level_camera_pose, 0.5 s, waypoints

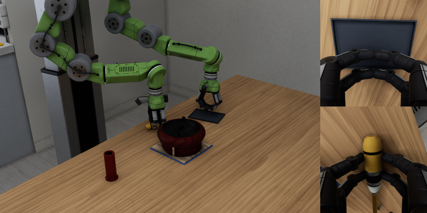R -49 864 1612, 0 100 -1, -27 0 96, 22, tips 19 -20 145, 18 18 144, -18 19 144, -18 -20 145. L 190 856 1727, -7 99 -12, -88 0 48, 0, tips 18 6 130, 18 -5 130, -18 -6 130, -18 6 130. Base. Camera 883, -2 43 90, 100 4 0
R488716653500600499473500596022t500500500i500500500m500500500r500500500 L547714682493599488412500548000t500500500i500500500m500500500r500500500 B500500500

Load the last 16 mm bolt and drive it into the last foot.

R487713653500600499473501596008t500527486i500463479m500464479r500540476 L547714682493599488412500548001t500492495i500513492m500514491r500487492
